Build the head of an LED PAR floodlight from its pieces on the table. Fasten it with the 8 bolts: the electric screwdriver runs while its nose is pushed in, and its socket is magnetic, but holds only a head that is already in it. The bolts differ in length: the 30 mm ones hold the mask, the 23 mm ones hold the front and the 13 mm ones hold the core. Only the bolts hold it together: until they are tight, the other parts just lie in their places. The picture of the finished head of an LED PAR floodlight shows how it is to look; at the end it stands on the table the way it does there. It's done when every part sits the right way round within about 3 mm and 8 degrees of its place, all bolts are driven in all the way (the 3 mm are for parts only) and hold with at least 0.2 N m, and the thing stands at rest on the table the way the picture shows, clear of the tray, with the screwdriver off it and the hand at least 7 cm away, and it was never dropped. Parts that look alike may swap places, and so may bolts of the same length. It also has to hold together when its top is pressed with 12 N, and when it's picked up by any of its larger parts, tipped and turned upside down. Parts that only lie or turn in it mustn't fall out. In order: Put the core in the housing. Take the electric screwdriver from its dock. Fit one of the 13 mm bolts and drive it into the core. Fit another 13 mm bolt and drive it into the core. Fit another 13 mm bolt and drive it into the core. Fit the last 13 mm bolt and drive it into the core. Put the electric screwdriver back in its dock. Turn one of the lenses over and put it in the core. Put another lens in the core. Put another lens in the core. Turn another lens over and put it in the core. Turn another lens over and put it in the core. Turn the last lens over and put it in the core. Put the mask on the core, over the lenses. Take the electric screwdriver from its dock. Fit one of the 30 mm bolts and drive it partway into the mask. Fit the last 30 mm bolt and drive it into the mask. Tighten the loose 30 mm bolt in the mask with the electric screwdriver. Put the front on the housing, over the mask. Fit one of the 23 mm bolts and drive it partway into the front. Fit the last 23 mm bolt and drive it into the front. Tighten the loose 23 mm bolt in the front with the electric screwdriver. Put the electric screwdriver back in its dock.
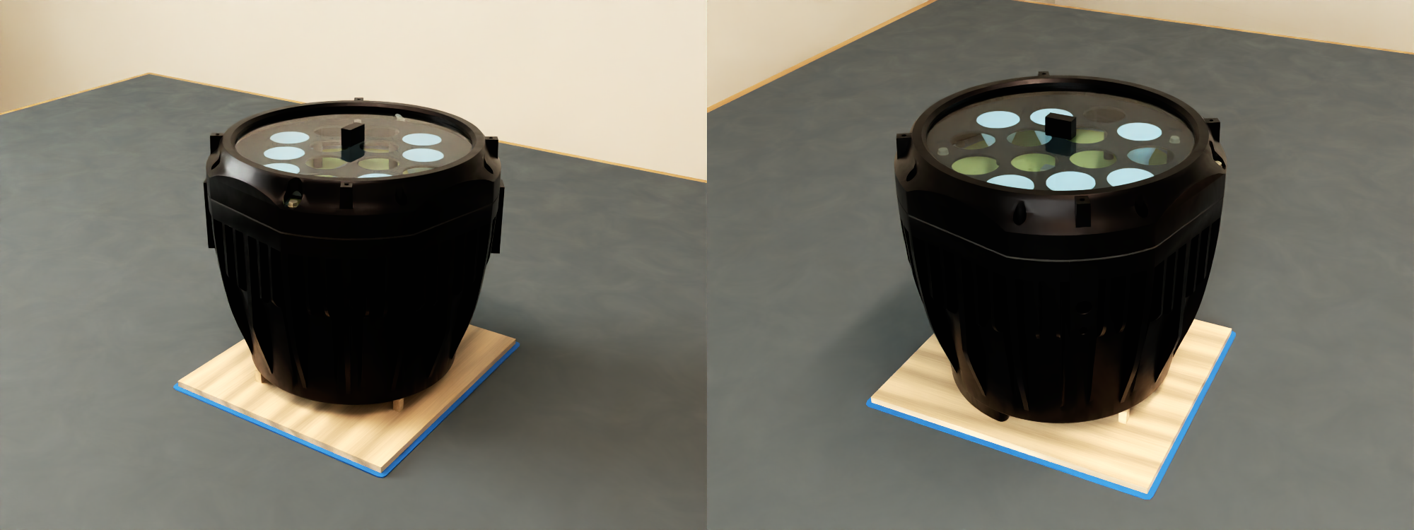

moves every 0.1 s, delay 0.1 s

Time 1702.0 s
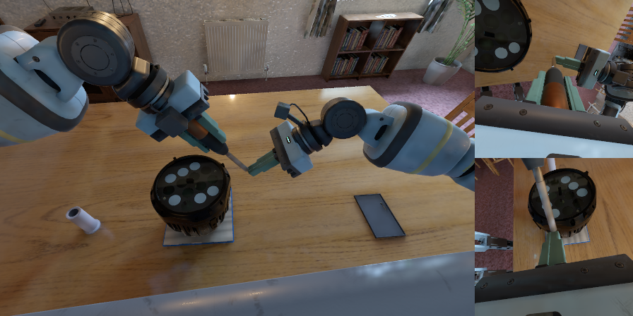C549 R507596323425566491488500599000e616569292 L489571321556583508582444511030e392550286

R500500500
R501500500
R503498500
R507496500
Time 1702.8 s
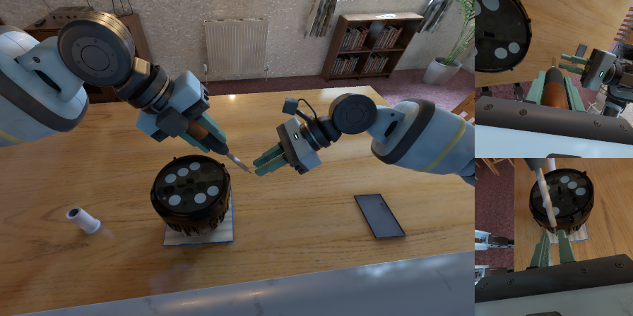C549 R511593323425565491488500599016e619567290 L489571321556582508582443511030e392550286

R508494500
R505496499
hold
hold
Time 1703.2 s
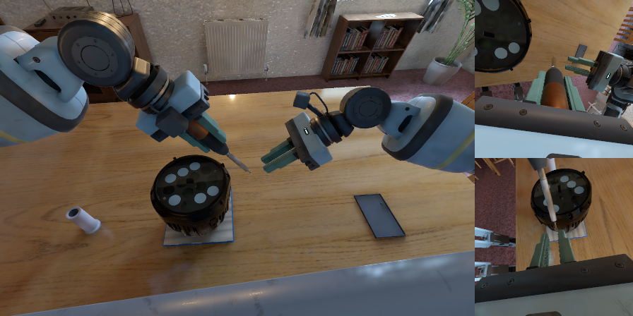C549 R515591324425565491488500599016e621566288 L489571321556583508582444511030e392550286

R500500500
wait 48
R505502501499501499500
R511506503499503498500
R520510504498505496500 L500500502500500503500
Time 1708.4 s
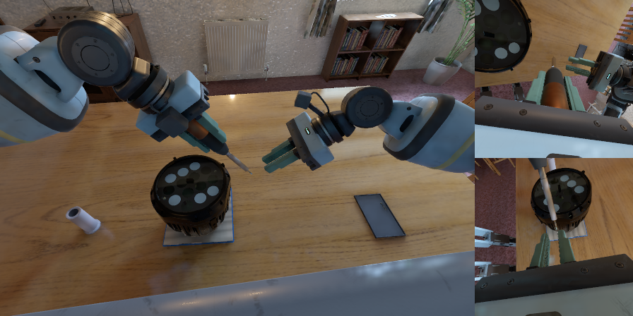C549 R516591324425566491488501599016e622566288 L489571321556583509582444511030e392550286

R529515503497507493500 L501500504499500506500
R538519505497510491500 L503500508499500511500
R544523507496512490500 L504501512498500517500
R548526506496512489500e518489478 L506500515497500522500
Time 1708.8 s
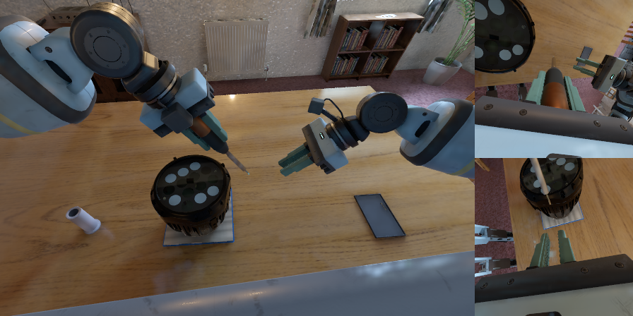C549 R528597326431572496499505600016e628564281 L490572323548588508587452511030e397547289

R550528504496512489500 L507500517497501525500
R550526504496512489500 L506500516498501523500
R548524504495512489500 L504502513498500519500
R548523506495513489500 L501504509499500514500
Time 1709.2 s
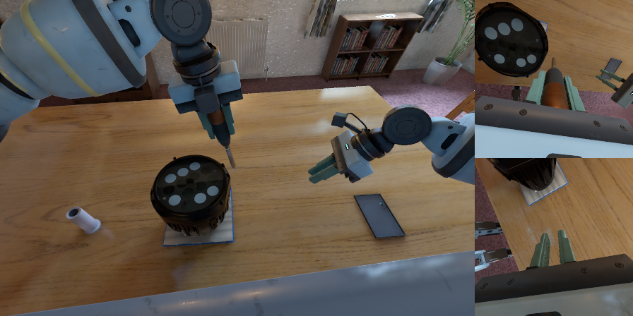C549 R550609328444583503519510598016e635560271 L492572330515599503598485512030e416536296

R549524507495513489500 L500505506500500509500
R550525508496512489500 L500505503500500504500
R549526510496512488500 L501503501
R547527509496513488500 L501502500
